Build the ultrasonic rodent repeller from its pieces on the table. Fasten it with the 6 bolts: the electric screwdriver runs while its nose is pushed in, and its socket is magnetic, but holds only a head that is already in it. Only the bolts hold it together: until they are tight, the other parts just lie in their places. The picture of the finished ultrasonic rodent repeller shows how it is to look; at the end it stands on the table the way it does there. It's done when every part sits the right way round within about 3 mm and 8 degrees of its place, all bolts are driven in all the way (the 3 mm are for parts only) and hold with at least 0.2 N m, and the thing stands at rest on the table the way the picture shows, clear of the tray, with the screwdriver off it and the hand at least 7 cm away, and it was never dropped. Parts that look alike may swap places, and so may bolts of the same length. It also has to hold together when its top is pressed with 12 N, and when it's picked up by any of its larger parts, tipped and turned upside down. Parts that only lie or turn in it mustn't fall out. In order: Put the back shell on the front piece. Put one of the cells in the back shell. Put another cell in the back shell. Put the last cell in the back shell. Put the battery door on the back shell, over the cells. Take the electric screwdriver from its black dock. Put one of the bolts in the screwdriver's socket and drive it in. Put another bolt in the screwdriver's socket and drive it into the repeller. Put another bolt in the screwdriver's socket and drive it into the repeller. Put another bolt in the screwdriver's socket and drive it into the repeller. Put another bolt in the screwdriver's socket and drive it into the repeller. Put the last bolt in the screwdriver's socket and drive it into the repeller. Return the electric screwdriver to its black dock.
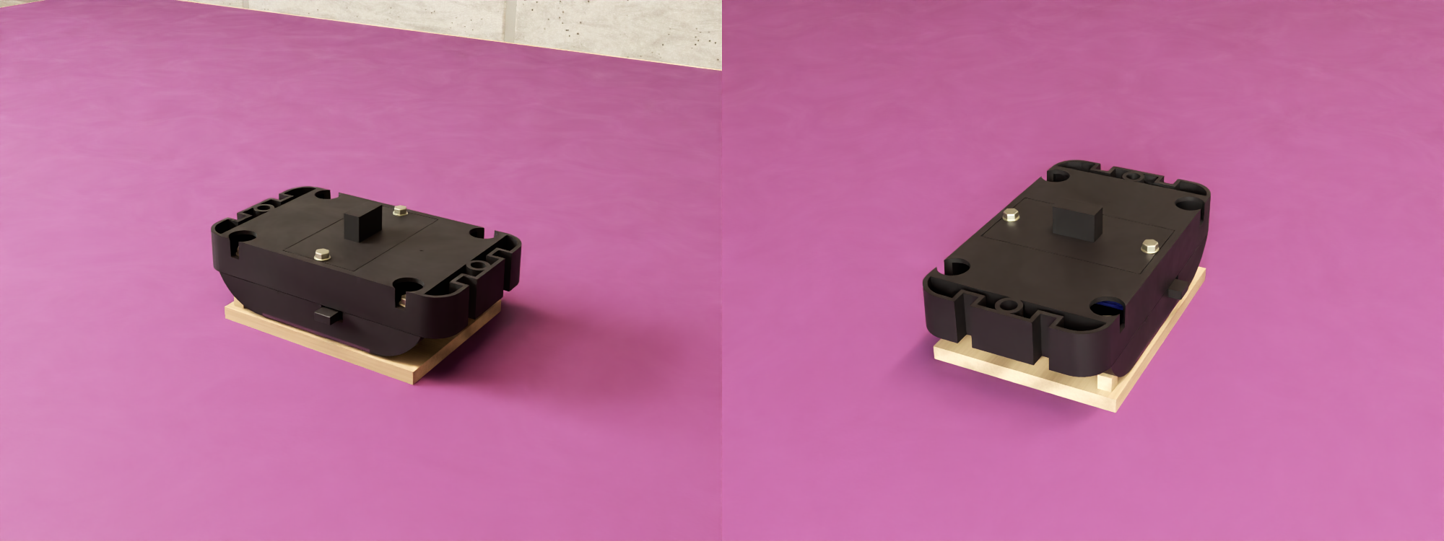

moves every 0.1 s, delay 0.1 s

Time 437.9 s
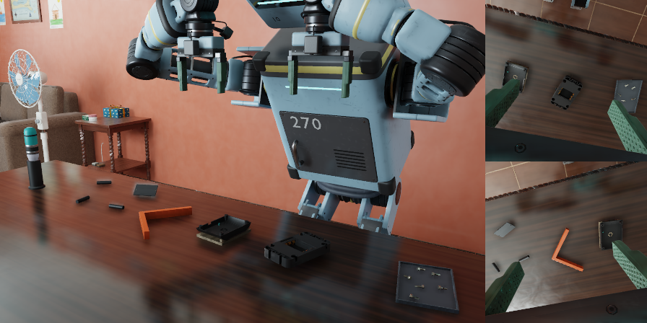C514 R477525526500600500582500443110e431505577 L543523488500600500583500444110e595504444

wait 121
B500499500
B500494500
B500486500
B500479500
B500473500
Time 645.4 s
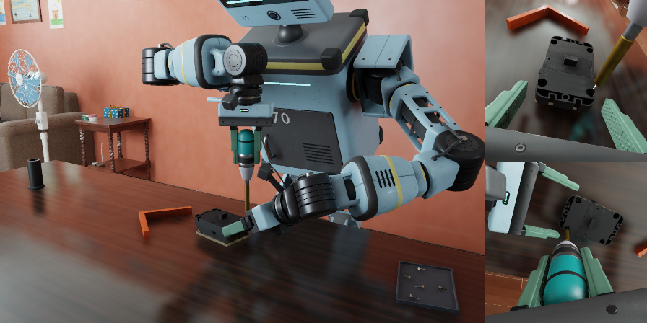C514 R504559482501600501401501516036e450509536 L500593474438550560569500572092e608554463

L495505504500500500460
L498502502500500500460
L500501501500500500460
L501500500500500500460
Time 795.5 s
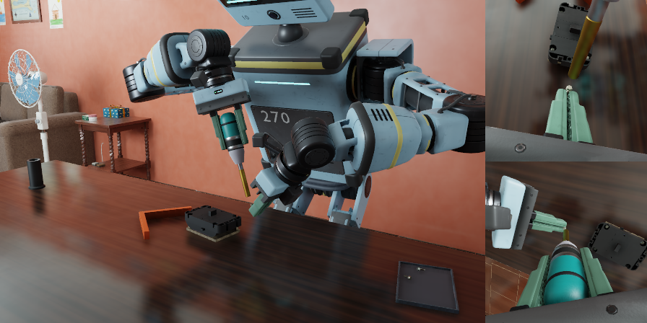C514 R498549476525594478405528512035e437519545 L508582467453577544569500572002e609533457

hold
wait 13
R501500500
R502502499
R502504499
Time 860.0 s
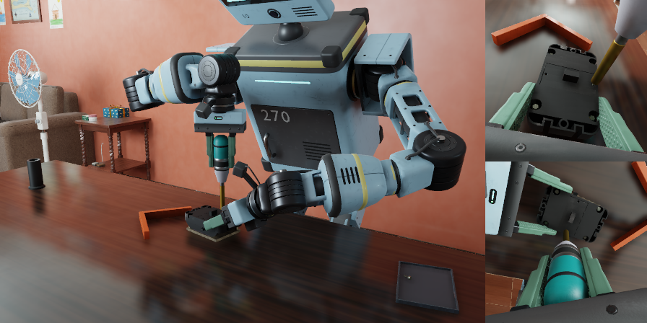C514 R489565495500600502401500515035e436526546 L488594485436550559568500573074e598553462

hold
hold
hold
hold
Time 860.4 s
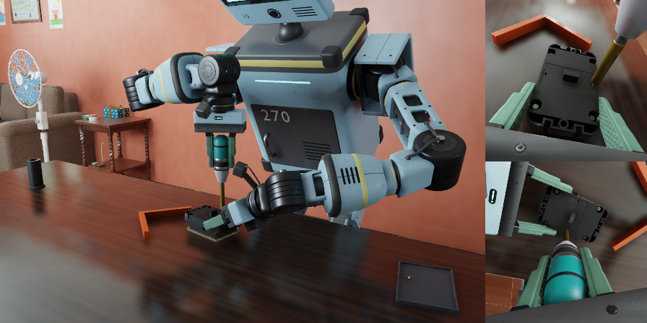C514 R489565495500600502401500515035e436526546 L488594485436550559568500573074e598553462

hold
hold
hold
Re500507501
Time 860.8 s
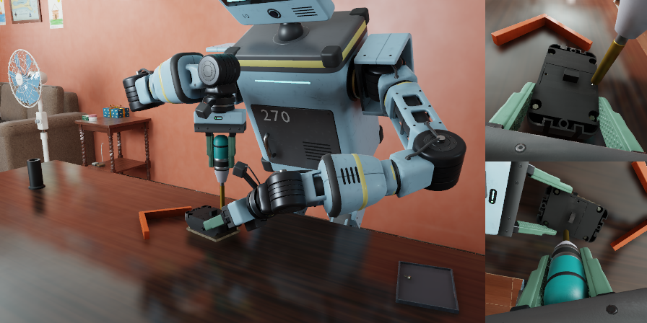C514 R489565495500600502401500515035e436526546 L488594485436550559568500573074e598553462

hold
hold
hold
hold
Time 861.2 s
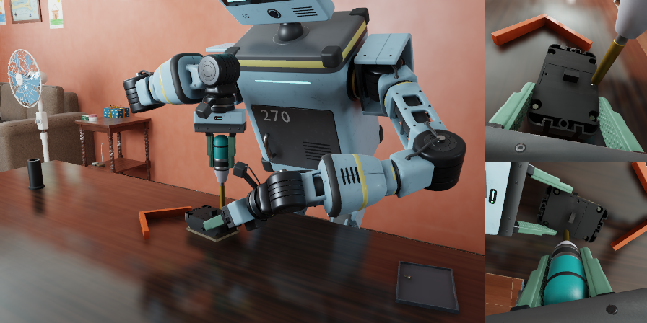C514 R489565495500600502401500515035e436527546 L488594485436550559568500573074e598553462

hold
hold
hold
hold
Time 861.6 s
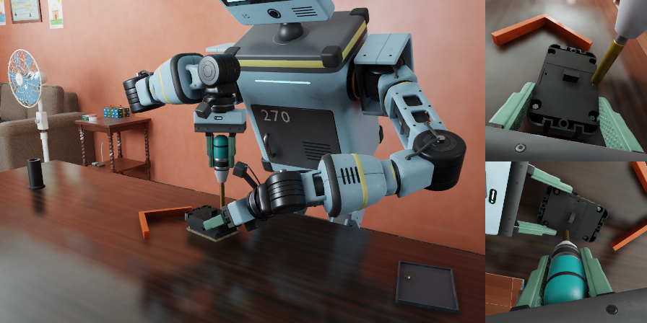C514 R489565495500600502401500515035e436527546 L488594485436550559568500573074e598553462

hold
hold
hold
hold
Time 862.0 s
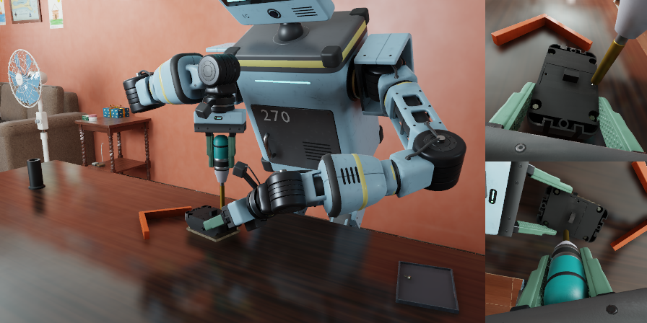C514 R489565495500600502401500515035e436527546 L488594485436550559568500573074e598553462

hold
hold
hold
hold
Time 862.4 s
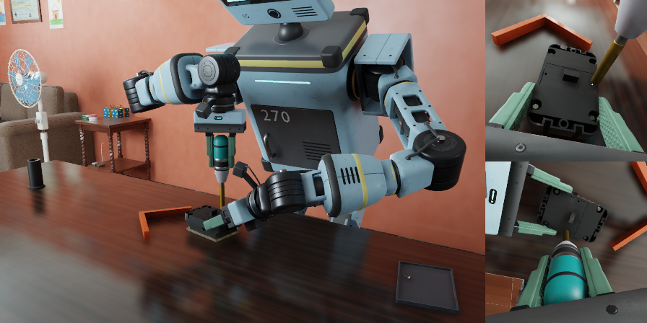C514 R489565495500600502401500515035e436527546 L488594485436550559568500573074e598553462

hold
hold
hold
hold
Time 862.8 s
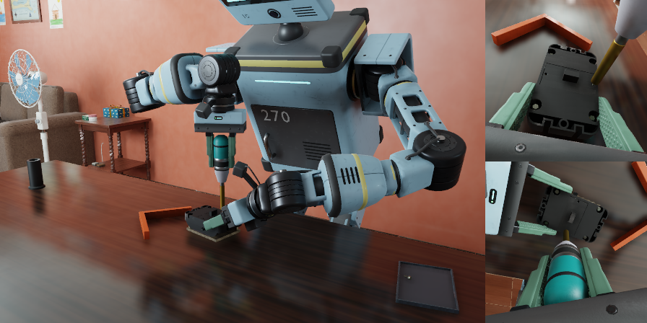C514 R489565495500600502401500515035e436527546 L488594485436550559568500573074e598553462

hold
hold
hold
R500506500
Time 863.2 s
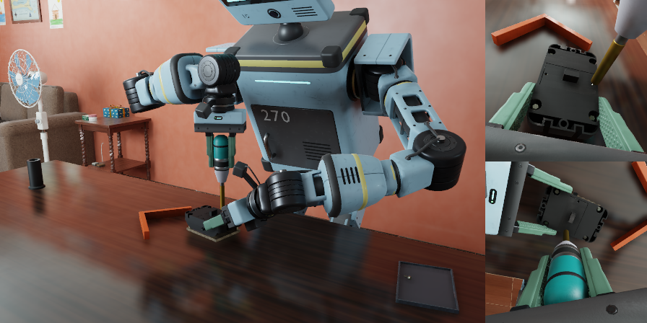C514 R489565495500600502401500515035e436527546 L488594485436550559568500573074e598553462

hold
R500505500
hold
hold
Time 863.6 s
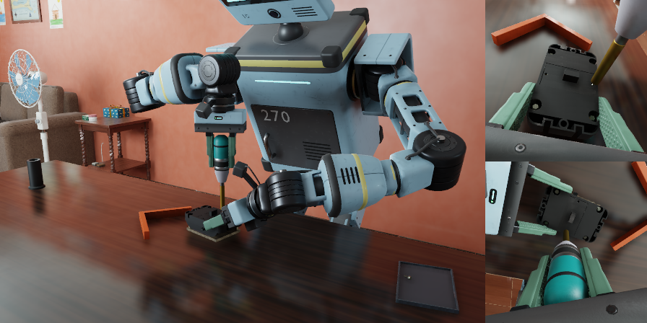C514 R489565495500600502401500515035e436527546 L488594485436550559568500573074e598553462

hold
hold
hold
hold
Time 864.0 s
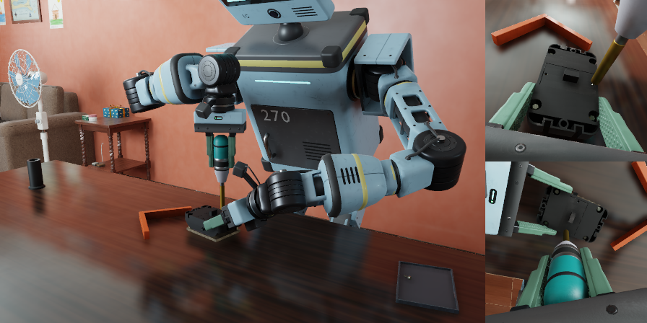C514 R489565495500600502401500515035e436527546 L488594485436550559568500573074e598553462

hold
hold
hold
hold
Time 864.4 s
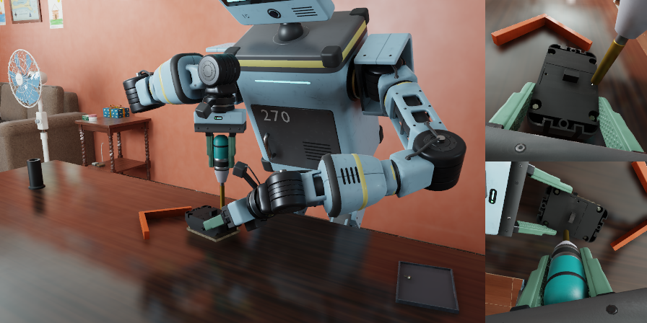C514 R489565495500600502401500515035e436527546 L488594485437550559568500573074e598553462

hold
hold
hold
hold
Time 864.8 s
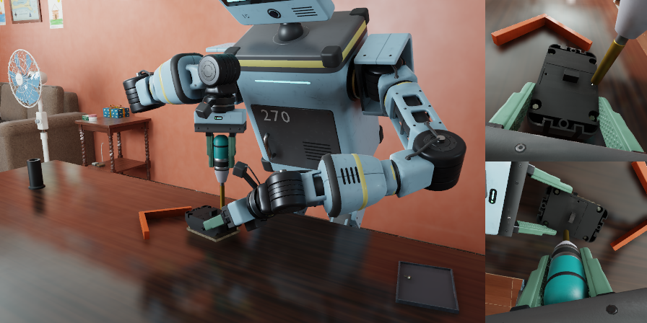C514 R489565495500600502401500515035e436527546 L488594485436550559568500573074e598553462

hold
hold
hold
hold
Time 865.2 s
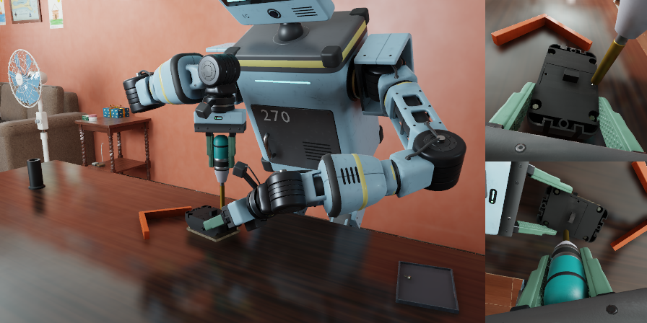C514 R489565495500600502401500515035e436527546 L488594485437550559568500573074e598553462

hold
hold
hold
hold
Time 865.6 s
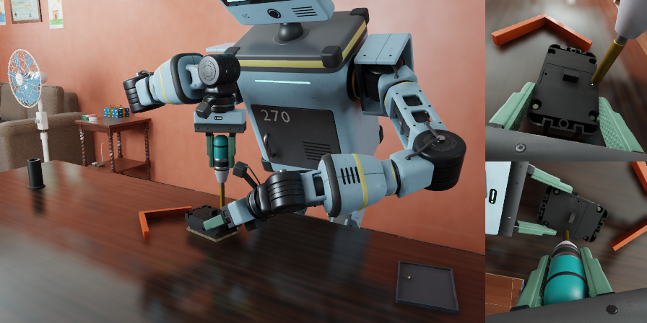C514 R489565495500600502401500515035e436527546 L488594485437550559568500573074e598553462

hold
hold
hold
hold
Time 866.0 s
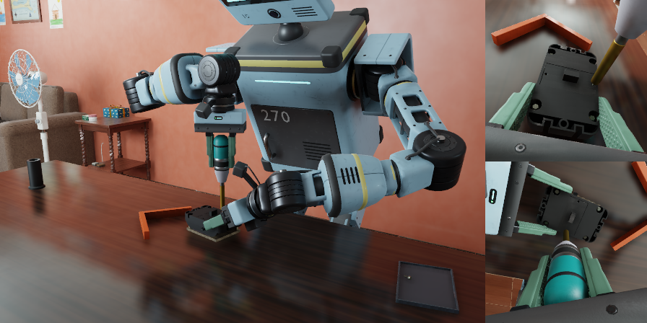C514 R489565495500600502401500515035e436527546 L488594486437550559568500573074e598553462

hold
hold
hold
hold
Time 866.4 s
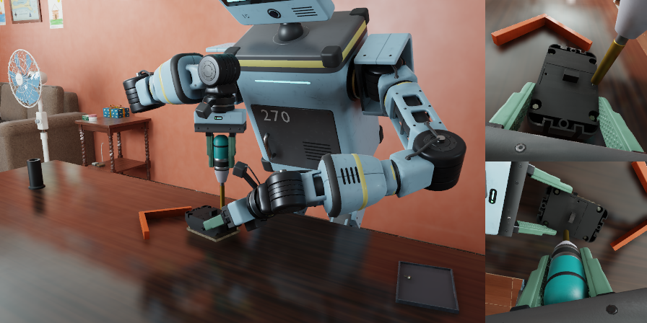C514 R489565495500600502401500515035e436527546 L488594486437550559568500573074e598553462

hold
hold
hold
hold
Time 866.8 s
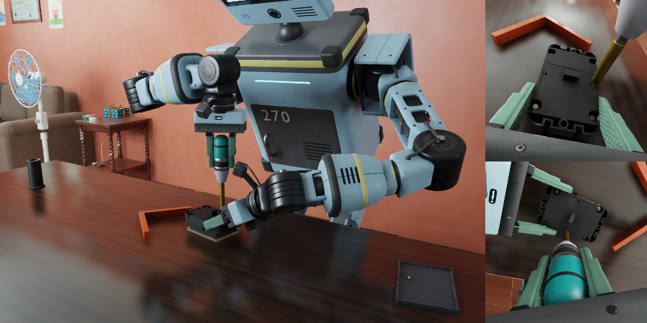C514 R489565495500600502401500515035e436527546 L488594486437550559568500573074e598553462

hold
hold
hold
hold
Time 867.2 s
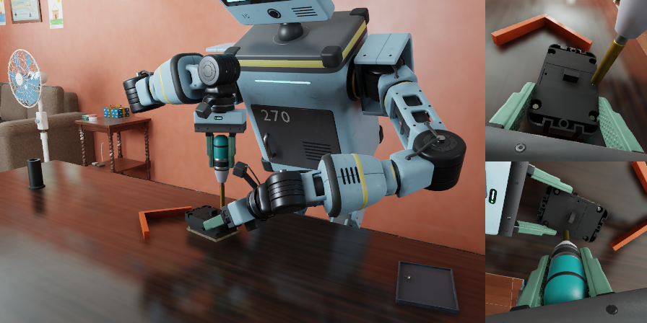C514 R489565495500600502401500515035e436527546 L488594486437550559568500573074e598553462

hold
hold
hold
hold
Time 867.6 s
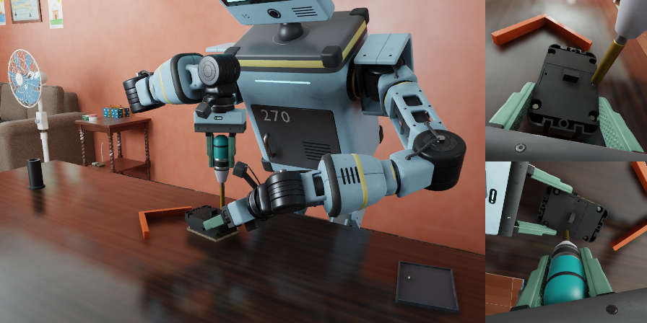C514 R489565495500600502401500515035e436527546 L488594486437550559568500573074e598553462

hold
hold
hold
hold
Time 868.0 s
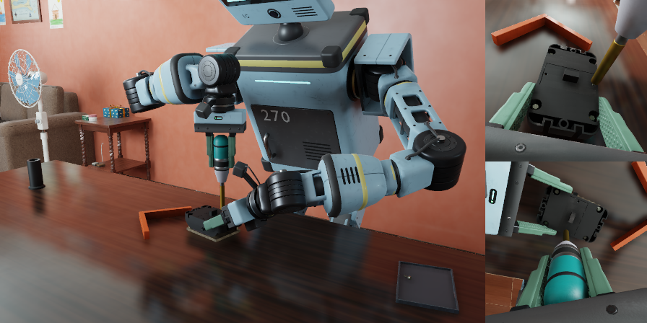C514 R489565495500600502401500515035e436527546 L488594486437550559568500573074e598553462

hold
hold
hold
hold
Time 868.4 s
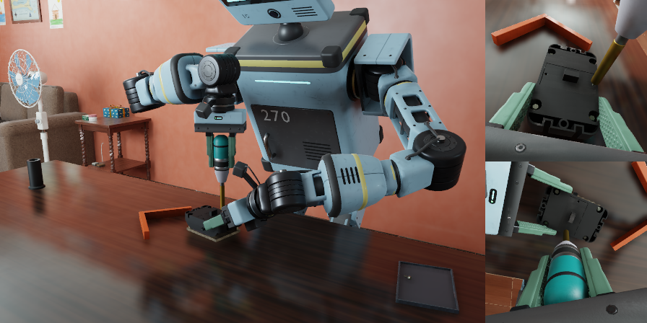C514 R489565495500600502401500515035e436527546 L488594486437550559568500573074e598553462

hold
hold
hold
hold
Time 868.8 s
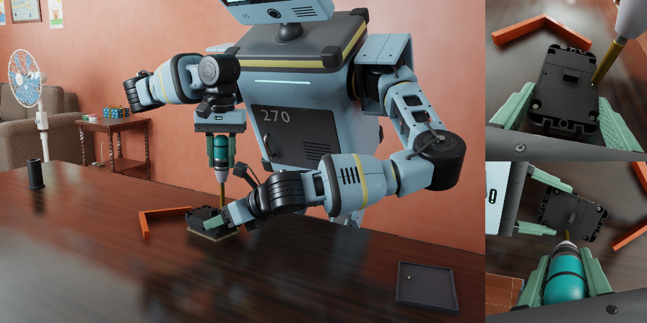C514 R489565495500600502401500515035e436527546 L488594486437550559568500573074e598553462

hold
hold
hold
hold
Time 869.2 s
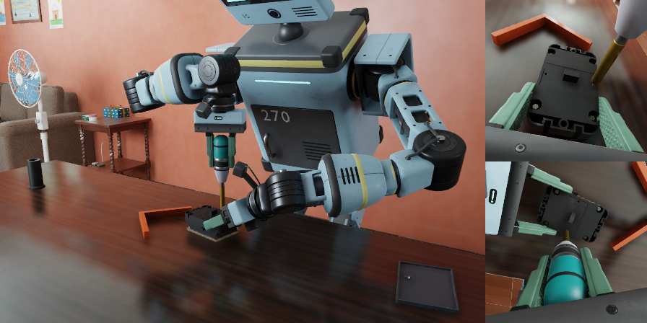C514 R489565495500600502401500515035e436527546 L488594486437550559568500573074e598553462

hold
hold
hold
hold
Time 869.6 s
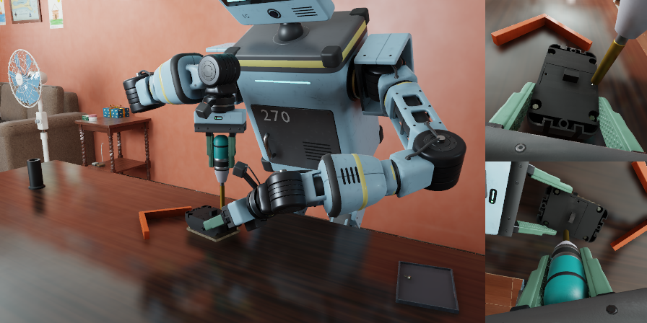C514 R489565495500600502401500515035e436527546 L488594486437550559568500573074e598553462

hold
hold
hold
hold
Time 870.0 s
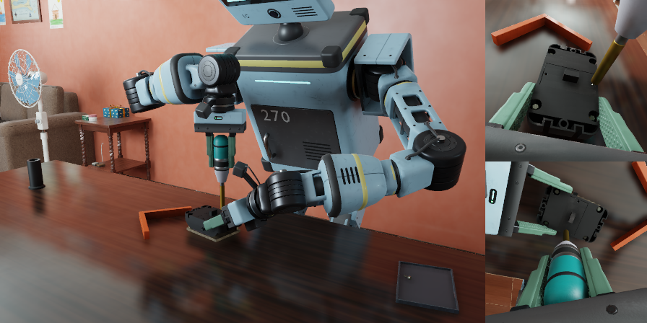C514 R489565495500600502401500515035e436527546 L488594486437550559568500573074e598553462

hold
hold
hold
hold
